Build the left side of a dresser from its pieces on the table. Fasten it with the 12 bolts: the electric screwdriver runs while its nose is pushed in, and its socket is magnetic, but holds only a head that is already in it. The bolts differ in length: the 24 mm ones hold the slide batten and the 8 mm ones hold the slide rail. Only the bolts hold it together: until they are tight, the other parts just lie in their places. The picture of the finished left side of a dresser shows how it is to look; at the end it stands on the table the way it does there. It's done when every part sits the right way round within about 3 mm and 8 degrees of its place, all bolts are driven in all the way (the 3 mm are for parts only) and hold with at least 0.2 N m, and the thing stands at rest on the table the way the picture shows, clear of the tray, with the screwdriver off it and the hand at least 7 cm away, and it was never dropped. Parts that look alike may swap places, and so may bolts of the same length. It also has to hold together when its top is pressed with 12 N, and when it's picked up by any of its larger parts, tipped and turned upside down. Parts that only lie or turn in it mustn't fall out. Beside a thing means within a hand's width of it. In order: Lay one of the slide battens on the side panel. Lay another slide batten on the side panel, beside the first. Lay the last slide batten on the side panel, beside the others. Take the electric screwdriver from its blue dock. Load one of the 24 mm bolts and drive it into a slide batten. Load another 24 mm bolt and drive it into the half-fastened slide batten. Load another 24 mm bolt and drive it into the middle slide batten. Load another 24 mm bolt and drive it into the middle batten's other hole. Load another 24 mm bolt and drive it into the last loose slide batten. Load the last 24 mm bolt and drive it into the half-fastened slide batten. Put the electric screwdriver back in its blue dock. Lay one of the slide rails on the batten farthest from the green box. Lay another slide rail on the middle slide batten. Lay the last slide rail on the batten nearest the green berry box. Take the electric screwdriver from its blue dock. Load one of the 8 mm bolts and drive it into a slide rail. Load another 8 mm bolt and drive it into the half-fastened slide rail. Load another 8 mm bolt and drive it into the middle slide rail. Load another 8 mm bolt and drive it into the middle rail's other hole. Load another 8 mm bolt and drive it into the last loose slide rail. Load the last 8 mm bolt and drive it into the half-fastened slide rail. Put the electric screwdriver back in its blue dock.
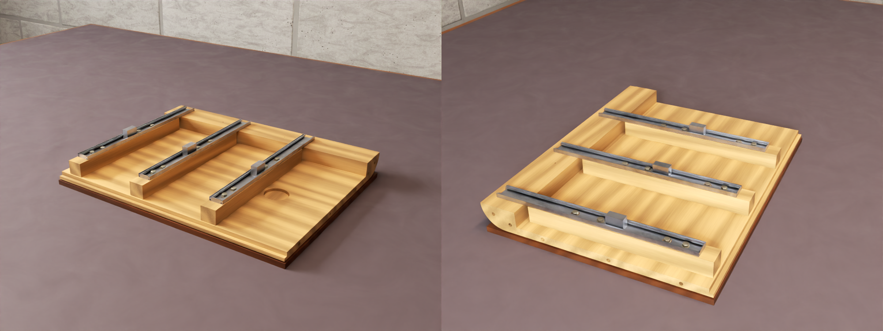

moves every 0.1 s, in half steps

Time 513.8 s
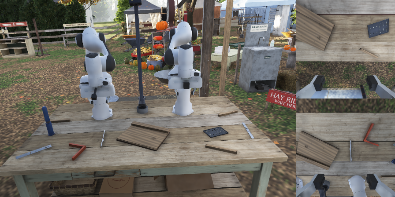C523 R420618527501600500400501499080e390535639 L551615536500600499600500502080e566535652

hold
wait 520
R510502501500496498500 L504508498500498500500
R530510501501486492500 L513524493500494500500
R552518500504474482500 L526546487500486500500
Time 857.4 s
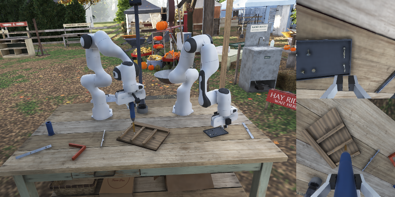C523 R467636545502600499414501449032e400537633 L627692559512599503594487531010e585548607

hold
hold
hold
hold
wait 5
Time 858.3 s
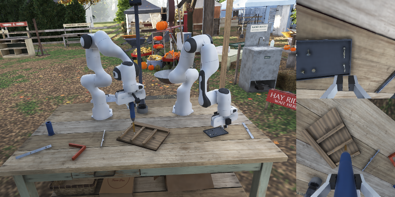C523 R467636545502600499414501449032e400537633 L627692559512599503594487531010e585548607

hold
hold
hold
hold
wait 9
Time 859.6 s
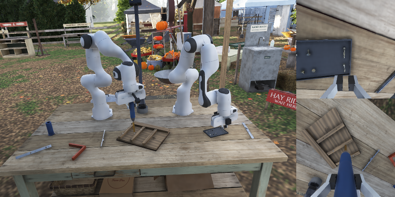C523 R467636545502600499414501449032e400537633 L627692559512599503594487531010e585548607

hold
hold
hold
hold
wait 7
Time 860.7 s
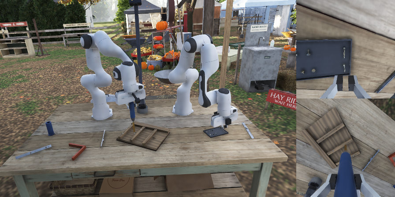C523 R467636545502600499414501449032e400537633 L627692559512599503594487531010e585548607

hold
hold
hold
hold
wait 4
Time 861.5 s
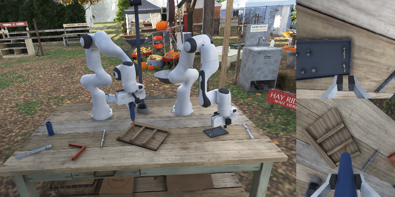C523 R467636545502600499414501449032e400537633 L627692559512599503594487531010e585548607

hold
L500502500
R498502502 L500510500500496500500
R498508504 L502520502500492500500
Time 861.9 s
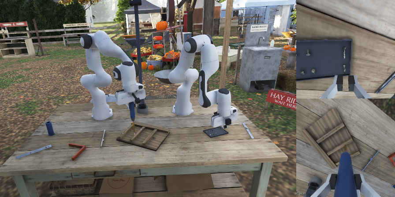C523 R466637546502600499414501449032e400537633 L627693559512599503594487532010e585548606

R498510502 L502526502500490500500
R500510500 L500526502500490500500
R500508500 L500518498
L500512498500498500500
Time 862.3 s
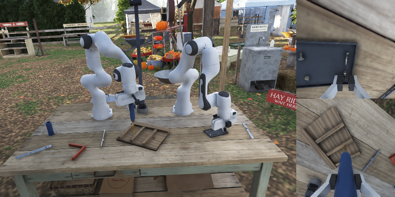C523 R466639546502600499414501449032e400537632 L627698559512599504592487538010e586551601

R500502500 L500506500
R500502500 L498504502
R498502500 L500502500
R498502500 L500502500500500500503
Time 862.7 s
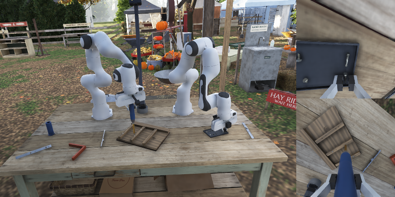C523 R466640546502600499414501449032e400537632 L627699559512599504592487538010e587552601

R500504500
R500504500 L500500500500500500495
R500504500
R500502500
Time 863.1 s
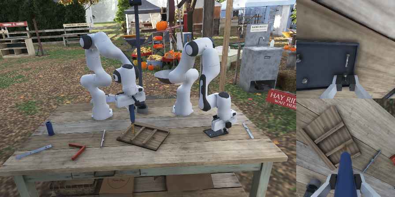C523 R466641546502600499414501449032e400537631 L627699559512599504592487538007e587552600

L498500500
R500500500 L494500497500500500497
L493500495
L493500495
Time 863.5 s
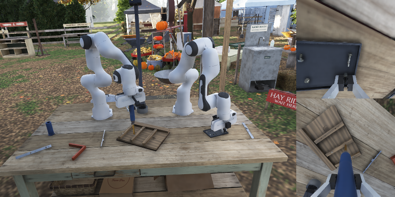C523 R466642546502600499414501449032e400537631 L626699559512599504591487538006e586552600

L494500497500500500509
L496500500500500500514
L500500500500500500504
L500500500
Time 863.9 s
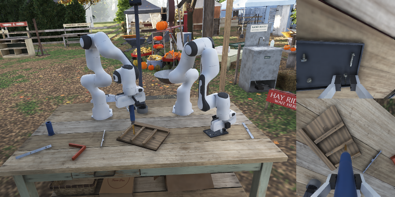C523 R466642546502600499414501449032e400537631 L626699559512599504591487538020e586552600

hold
hold
L500500498497500508500
L500500496494500513500
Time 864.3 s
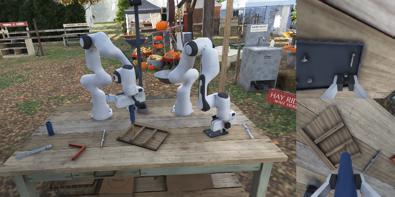C523 R466642546502600499414501449032e400537631 L626699559511599504592488538010e587552601

L505500494492500515500
R500498500 L503502494494500513500
L502502496497500510500
L500500498498500504500
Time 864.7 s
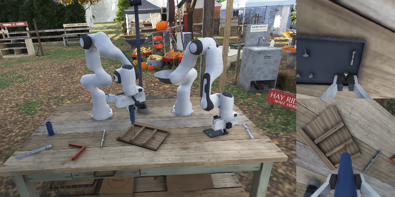C523 R466642546502600499414501449032e400537631 L626699557501600500592499538010e595552605

hold
hold
hold
hold
L500502500
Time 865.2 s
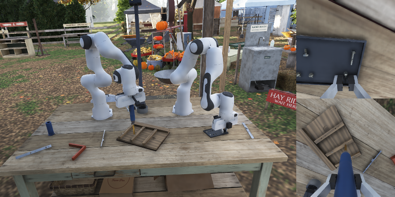C523 R466642546502600499414501449032e400537631 L626699557501600500592499539010e595552605

hold
L500500500
hold
hold
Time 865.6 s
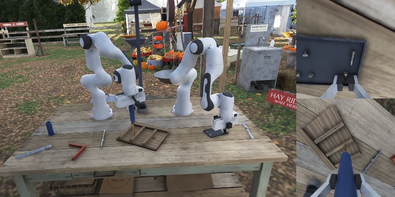C523 R466642546502600499414501449032e400537631 L626699557501600500592499538010e595552605

hold
hold
hold
hold
hold
hold
L500502498
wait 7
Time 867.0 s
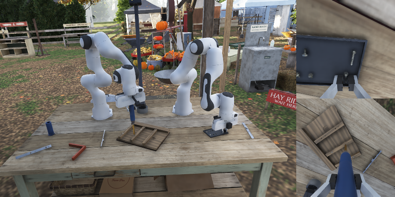C523 R466642546502600499414501449032e400537631 L626699557501600500592499538010e595553605

hold
hold
hold
hold
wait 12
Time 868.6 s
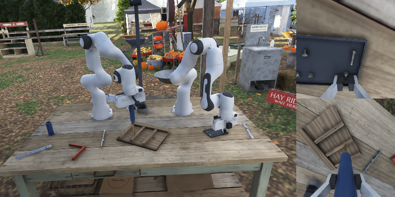C523 R466642546502600499414501449032e400537631 L626699557501600500592499538010e595553605

hold
hold
hold
hold
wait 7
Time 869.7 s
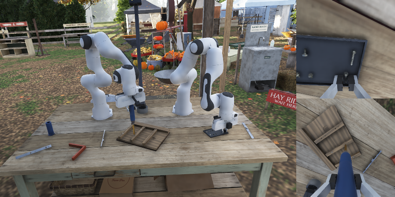C523 R466642546502600499414501449032e400537631 L626699557501600500592499538010e595553605

hold
hold
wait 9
L500500500500500500490
R500502500
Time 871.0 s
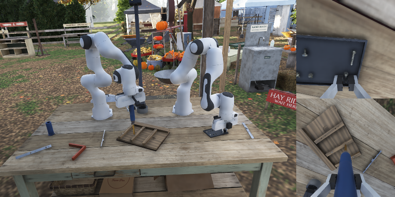C523 R466642546502600499414501449032e400537631 L626699557501600500592499538010e595553605

R500506500
R502510500
R502508498
R500506500
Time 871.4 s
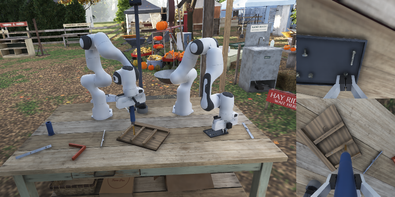C523 R466644546502600499414501449032e400538629 L626699557501600500592499538002e595553605

R500504500 L500498500
R500504500 L500486500
R500504500 L498472500502500502500
R500506502 L476456501509498507500
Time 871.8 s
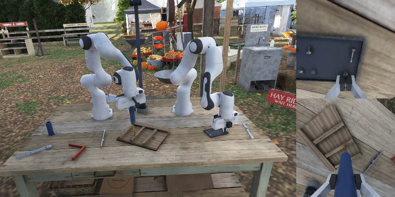C523 R466644546501600500414501449032e400538628 L626697557500600500592500539002e594551607

R500508502 L445448502517496514500
R500508500 L418452499526494521500
R502508500 L401464499533492526500
L391472500537492528500
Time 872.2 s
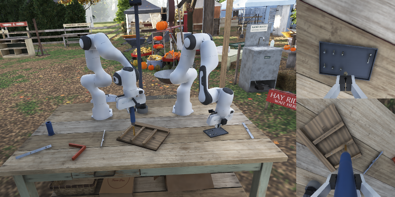C523 R466645546501600500414501449032e400538628 L613688557489599513590505542002e586545613

R500506502 L389476502541490531500
R498506504 L389478502545490533500
L389478502548490536500
R498508502 L389478502550490536500
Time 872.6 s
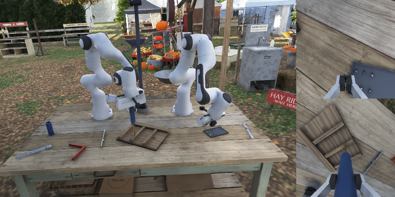C523 R466645546501600499414501449032e400538628 L587682558464583542585510552002e583546608

L389478502551490534500e518538446
L389478502551492534500
R498506500 L391478500551492534500
L391478500551494532500
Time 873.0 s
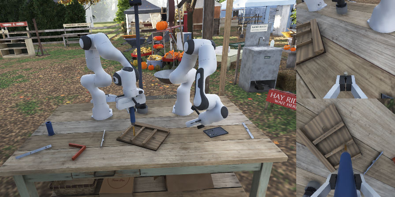C523 R466645546502600499414501449032e400538628 L564678558445554564579508561002e586554597

R500508498 L391476500549496530500
L389478500545496527500
R502508502 L391480500540496523500
R500506502 L400482499532498520500
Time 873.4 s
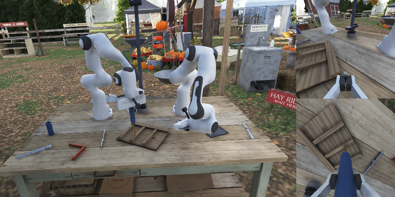C523 R466645546501600500414501449032e400538627 L541673558437520575576502564002e586565586

L414482498524498515500
R498506502 L434488499517498510500
L454492499
L476498499
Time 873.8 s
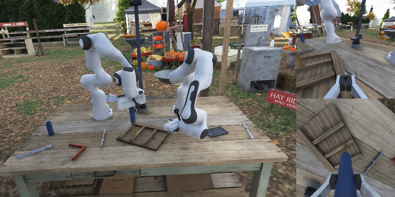C523 R466645546501600499414501449032e400538628 L527670558435506576576500565002e584570582

hold
R498508500
hold
hold
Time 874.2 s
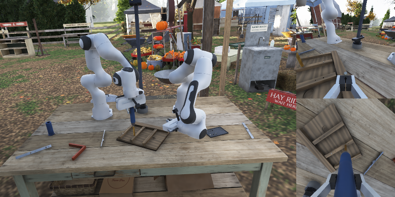C523 R466646546502600500414501449032e400538627 L525670558435506576576500565002e583570582

R500506502
hold
hold
hold
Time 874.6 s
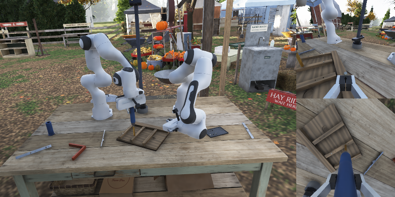C523 R466646546502600499414501449032e400538627 L526670558435506576576500565002e583570582

R498508502
hold
hold
hold
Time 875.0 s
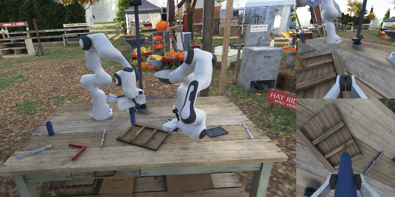C523 R466646546502600499414501449032e400538627 L526670558435506576576500565002e583570582

hold
hold
hold
hold
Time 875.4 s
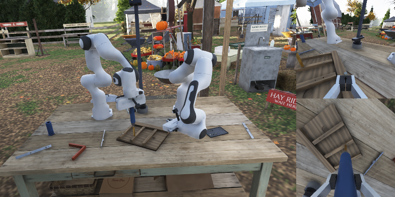C523 R466646546502600499414501449032e400538627 L526670558435506576576500565002e583570582

R500508502
hold
hold
hold
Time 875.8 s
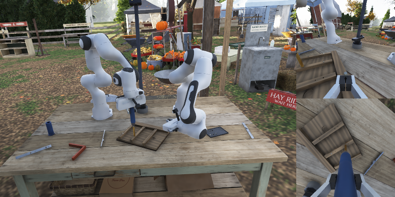C523 R466646546502600499414501449032e400538627 L526670558435506576576500565002e583570582

hold
hold
R500508500
hold
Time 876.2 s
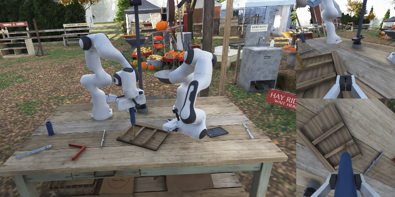C523 R466646546501600499414501449032e400538627 L526670558435506576576500565002e583570582

hold
hold
hold
R498508502
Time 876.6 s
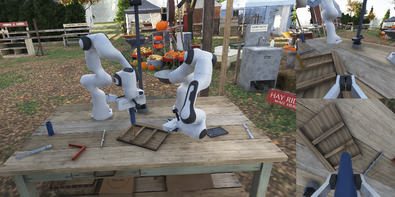C523 R466646546501600499415501448032e400538627 L526670558435506576576500565002e583570582

hold
hold
hold
R498508502
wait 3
R500500500
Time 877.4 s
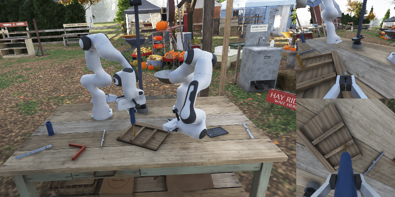C523 R466647546502600499414501449032e400538627 L526670558435506576576500565002e583570582

R500494500
R500496500
hold
R500502500
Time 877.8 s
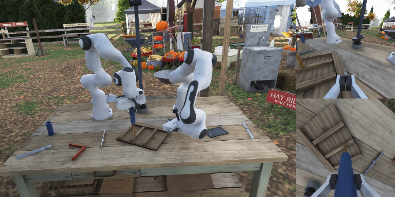C523 R466646546502600500414501449032e400538627 L526670558435506576576500565002e583570582

R500504502
R498508502
R500510502
R500510500
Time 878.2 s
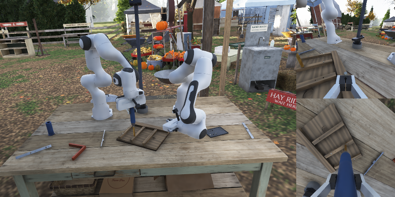C523 R466646546502600499414501449032e400538627 L526670558435506576576500565002e583570582

hold
hold
R498508502
hold
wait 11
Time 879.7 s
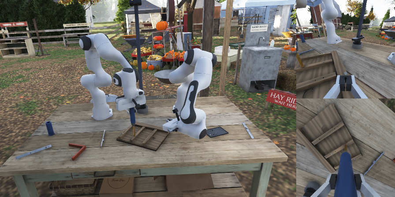C523 R466647546502600499414501449032e400538627 L526670558435506576576500565002e583570582

R500502502
R500492502
R500482502
R498474502
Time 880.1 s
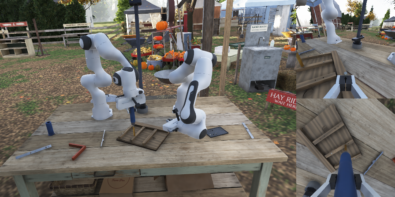C523 R466645546502600499414501449032e400538628 L526670558435506576576500565002e583570582

R508452501
R524434503
R547426507
R573432512
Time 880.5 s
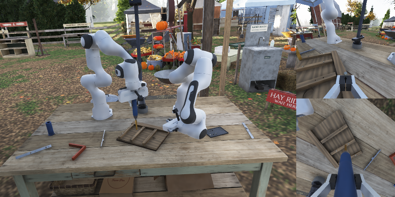C523 R471633547502600499414501449032e401537634 L526670558435506576576500565002e583570582

R591444516
R598454519
R599460517
R601460517
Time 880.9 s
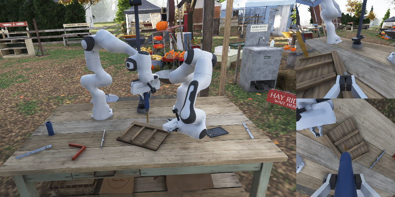C523 R491623551501600499414501449032e403539626 L526670558435506576576500565002e583570582

R601460515502500500500
R601462517e524530430
R599466515
R599470517
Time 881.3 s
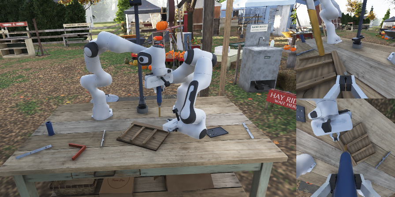C523 R515614555500600500414500449032e409545612 L526670558435506576576500565002e583570582

R585488516
R559510509
R534524504
R514526502
